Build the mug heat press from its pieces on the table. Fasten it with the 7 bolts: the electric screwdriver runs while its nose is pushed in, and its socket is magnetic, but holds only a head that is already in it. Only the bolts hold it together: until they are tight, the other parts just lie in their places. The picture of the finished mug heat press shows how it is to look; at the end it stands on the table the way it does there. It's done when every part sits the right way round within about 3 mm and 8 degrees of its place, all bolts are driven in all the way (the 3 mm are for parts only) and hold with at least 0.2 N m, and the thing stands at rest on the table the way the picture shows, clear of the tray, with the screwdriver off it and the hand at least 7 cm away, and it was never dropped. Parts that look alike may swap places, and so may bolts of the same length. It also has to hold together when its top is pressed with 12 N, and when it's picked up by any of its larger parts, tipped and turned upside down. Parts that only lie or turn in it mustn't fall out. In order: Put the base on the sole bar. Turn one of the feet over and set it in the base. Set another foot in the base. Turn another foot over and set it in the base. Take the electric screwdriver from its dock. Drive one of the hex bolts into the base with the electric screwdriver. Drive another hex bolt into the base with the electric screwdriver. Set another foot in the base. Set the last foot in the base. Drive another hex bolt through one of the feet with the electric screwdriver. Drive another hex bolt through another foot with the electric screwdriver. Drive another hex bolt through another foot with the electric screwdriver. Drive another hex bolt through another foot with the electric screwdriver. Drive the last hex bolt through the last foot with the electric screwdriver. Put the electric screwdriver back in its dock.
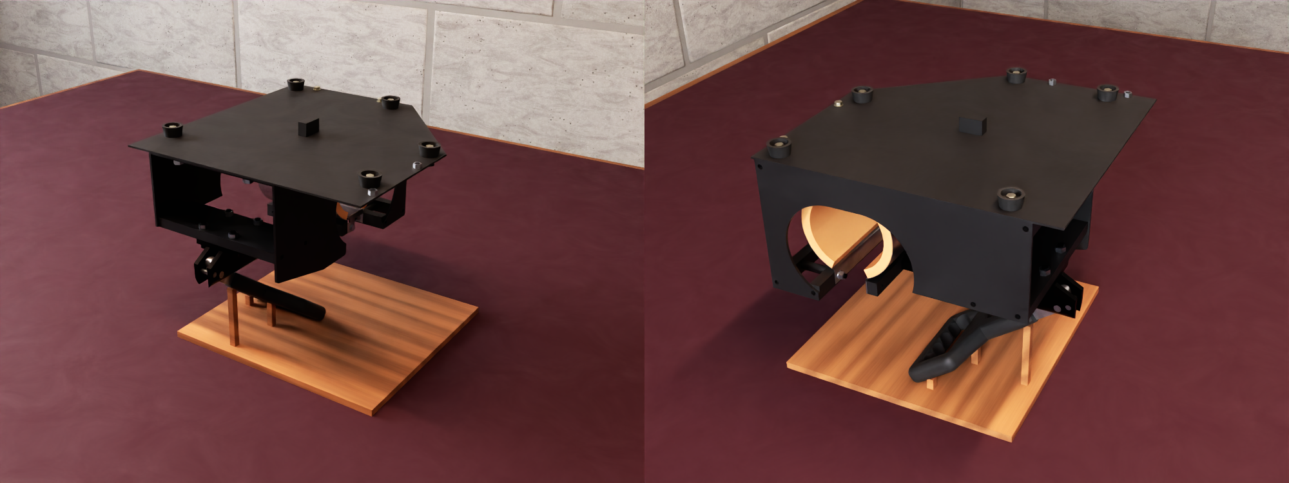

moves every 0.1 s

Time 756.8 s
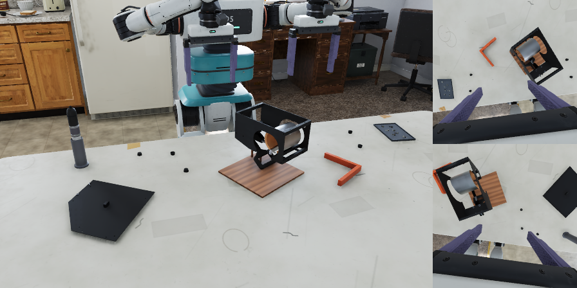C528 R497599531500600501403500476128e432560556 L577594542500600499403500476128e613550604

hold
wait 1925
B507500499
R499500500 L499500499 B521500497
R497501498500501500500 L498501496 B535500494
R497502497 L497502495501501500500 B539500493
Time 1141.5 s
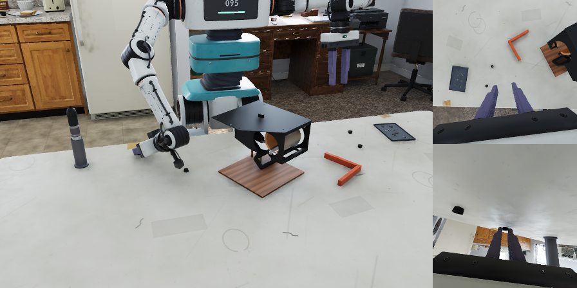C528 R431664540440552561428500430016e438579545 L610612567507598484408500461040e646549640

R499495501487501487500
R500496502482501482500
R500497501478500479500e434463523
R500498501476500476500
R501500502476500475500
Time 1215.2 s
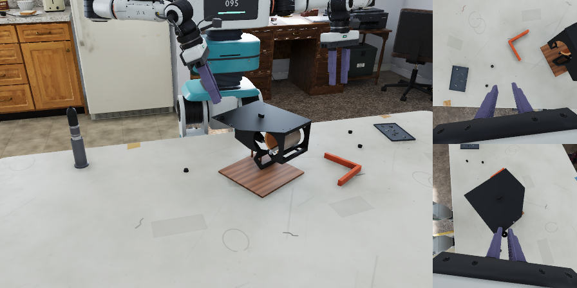C528 R504605507538592495486501401016e412544550 L610612567507598484408500461040e646549640

R539511468499513499500
R536515471499509500500e539502483
R528516477499506500500
R518516484499504500500
R508516492
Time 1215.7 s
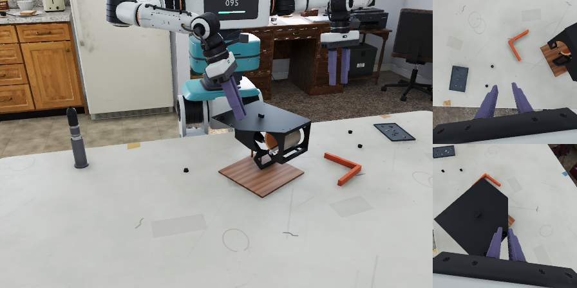C528 R520613494537592489473500404016e431546542 L610612567507598483408500461040e646548640

R501513498
hold
R499502500
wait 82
R500501501
R499502501
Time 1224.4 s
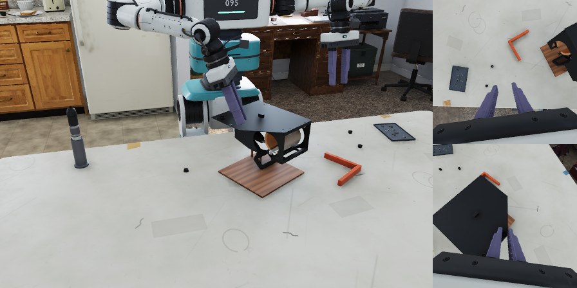C528 R520616494537592489473500404016e431548542 L610612567507598484408500461040e646548640

R499503501
R499504501
R498505501
R499504501
R500503501
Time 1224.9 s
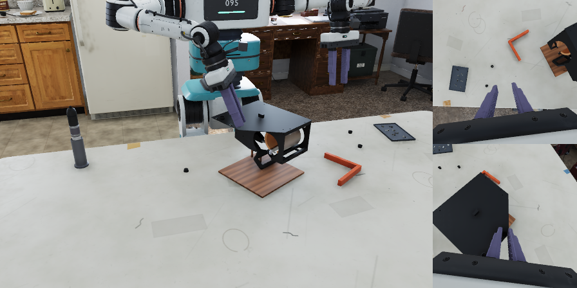C528 R519618495537592489473499404016e430549542 L610612567507598484408500461040e646548640

R500502500
hold
R501501499
hold
hold
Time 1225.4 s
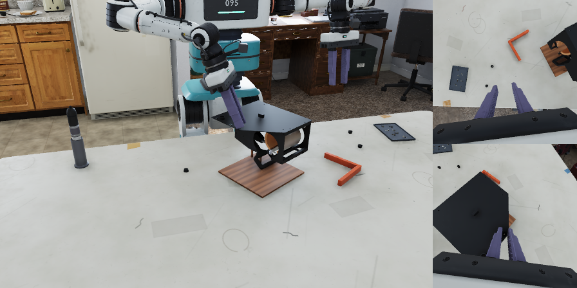C528 R519619495537592489473500404016e430549542 L610612567507598484408500461040e646548640

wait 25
R500499500
R500498500
R500497500
hold
hold
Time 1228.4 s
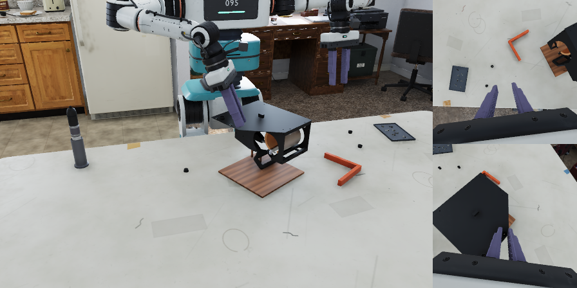C528 R519618495537592489473500404016e430549542 L610612567507598484408500461040e646548640

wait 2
R499501500
hold
R500501501
R500501501
hold
R500501500
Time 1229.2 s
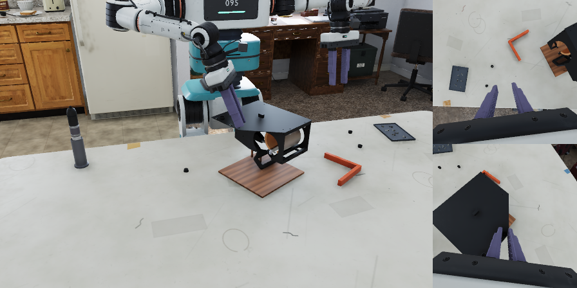C528 R519618495537592489473499404016e430549542 L610612567507598484408500461040e646548640

hold
hold
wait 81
R500500500500500500515
R500500500500500500509
hold
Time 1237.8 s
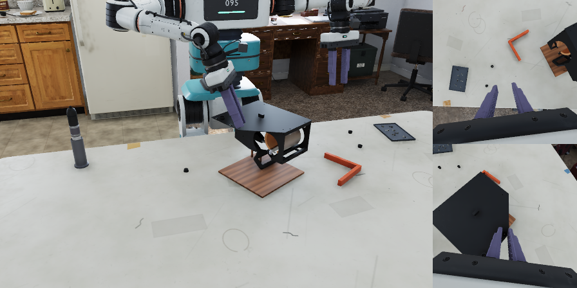C528 R519618495537592489473499404026e430549542 L610612567507598484408500461040e646548640

hold
hold
hold
hold
R500497500
R500491500
